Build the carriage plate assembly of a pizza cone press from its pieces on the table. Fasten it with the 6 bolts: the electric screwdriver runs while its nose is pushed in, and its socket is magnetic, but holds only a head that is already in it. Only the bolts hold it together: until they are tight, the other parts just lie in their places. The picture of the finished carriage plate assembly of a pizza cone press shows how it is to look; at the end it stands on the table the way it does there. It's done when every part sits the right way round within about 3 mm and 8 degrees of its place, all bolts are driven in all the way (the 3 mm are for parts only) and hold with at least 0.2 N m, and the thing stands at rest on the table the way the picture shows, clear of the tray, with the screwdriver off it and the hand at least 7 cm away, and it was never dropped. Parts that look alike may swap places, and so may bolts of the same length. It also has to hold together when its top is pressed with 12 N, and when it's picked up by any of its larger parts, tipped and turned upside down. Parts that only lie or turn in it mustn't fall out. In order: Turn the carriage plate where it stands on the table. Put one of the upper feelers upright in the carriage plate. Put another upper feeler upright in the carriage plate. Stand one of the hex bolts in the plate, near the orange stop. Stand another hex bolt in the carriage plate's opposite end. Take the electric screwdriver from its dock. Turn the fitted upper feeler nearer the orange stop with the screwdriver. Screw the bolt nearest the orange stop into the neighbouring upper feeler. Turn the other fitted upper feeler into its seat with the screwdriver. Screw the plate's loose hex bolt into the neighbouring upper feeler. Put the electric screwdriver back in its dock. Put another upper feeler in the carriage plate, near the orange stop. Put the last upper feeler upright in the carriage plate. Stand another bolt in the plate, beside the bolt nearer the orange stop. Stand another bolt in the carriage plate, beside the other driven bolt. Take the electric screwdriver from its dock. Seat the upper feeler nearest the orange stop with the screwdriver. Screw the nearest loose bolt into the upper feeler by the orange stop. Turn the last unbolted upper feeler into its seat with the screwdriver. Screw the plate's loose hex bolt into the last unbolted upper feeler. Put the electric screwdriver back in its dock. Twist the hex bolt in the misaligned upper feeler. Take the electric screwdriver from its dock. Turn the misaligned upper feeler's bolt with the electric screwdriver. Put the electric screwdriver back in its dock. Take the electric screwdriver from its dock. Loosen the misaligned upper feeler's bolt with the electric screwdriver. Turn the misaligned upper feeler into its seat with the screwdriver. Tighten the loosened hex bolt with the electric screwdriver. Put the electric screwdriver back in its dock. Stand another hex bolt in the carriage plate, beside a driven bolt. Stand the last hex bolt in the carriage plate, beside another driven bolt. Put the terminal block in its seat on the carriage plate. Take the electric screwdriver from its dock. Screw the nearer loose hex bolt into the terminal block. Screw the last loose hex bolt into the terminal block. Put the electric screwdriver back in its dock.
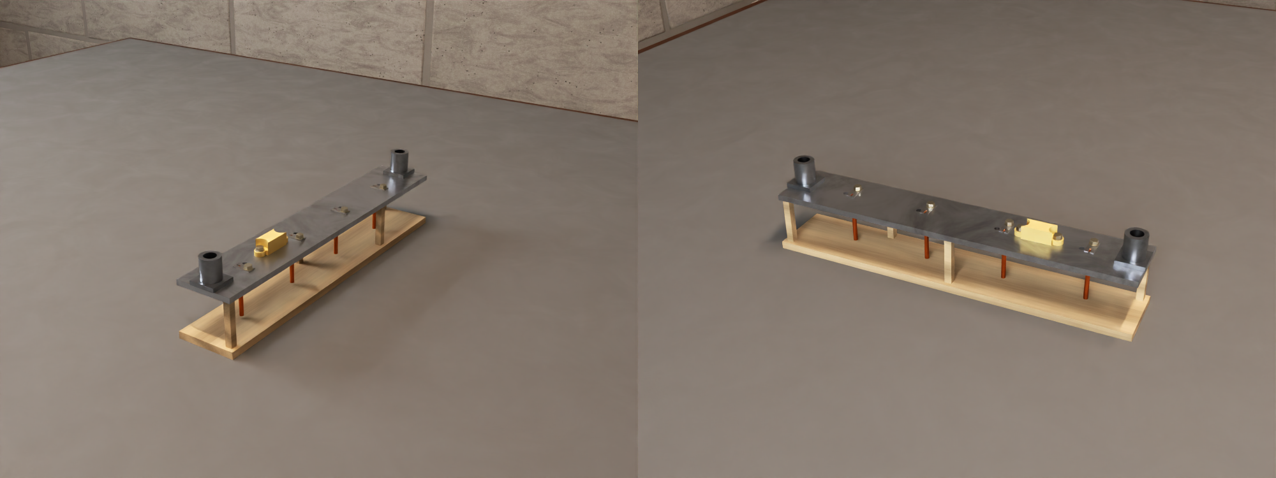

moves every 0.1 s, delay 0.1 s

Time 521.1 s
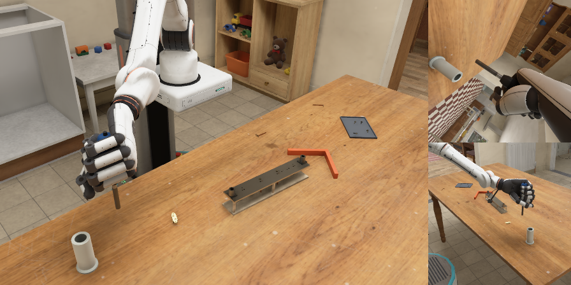C534 R429620388424519438564515425000t549591645i529559591m508555592r487551585l468549581e462546544

R461508483500504499500r499509493
R469508487499503499500
R479507491499503499500
R490506496
